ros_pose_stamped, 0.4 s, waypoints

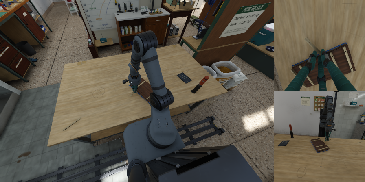R 494 22 73, 0 0 -100, 73 69 0, 18. Base. Camera 8 148 802, 54 -16 -83, -29 -96 0
pose: {position: {x: 0.4944, y: 0.0224, z: 0.0725}, orientation: {x: -0.395, y: -0.919, z: -0.002, w: 0.000}}
gripper: {position: 0.0180}
base: {forward: 0.0000, left: 0.0000, turn_left: 0.000}

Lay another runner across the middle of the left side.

pose: {position: {x: 0.5135, y: -0.0603, z: 0.0651}, orientation: {x: -0.511, y: -0.860, z: 0.001, w: -0.004}}
gripper: {position: 0.0142}
